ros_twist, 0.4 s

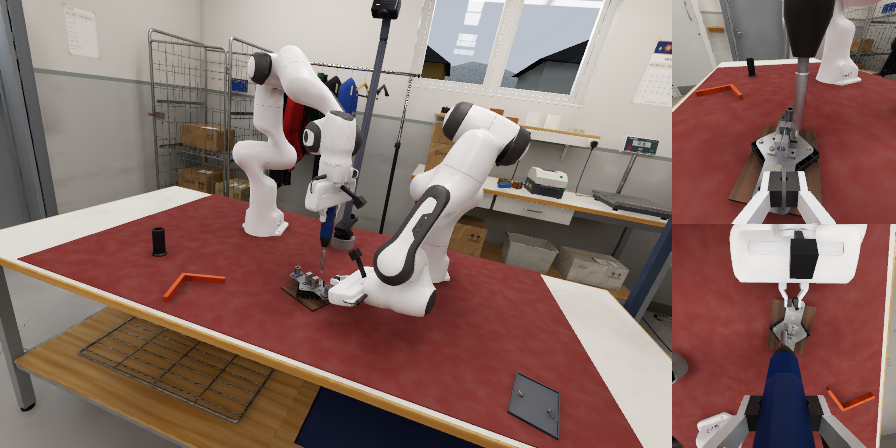R 403 44 266, 0 0 -100, 97 -26 0, 34. L 437 106 86, -26 -94 -20, -96 27 0, 3. Camera 1262 303 576, -90 -25 -35, -31 94 13

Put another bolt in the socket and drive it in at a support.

right_twist: {linear: {x: -0.002, y: 0.000, z: -0.064}, angular: {x: 0.01, y: 0.01, z: -0.02}}
right_gripper: {position: 0.024}
left_twist: {linear: {x: -0.002, y: -0.011, z: -0.006}, angular: {x: 0.00, y: 0.00, z: 0.00}}
left_gripper: {position: 0.007}
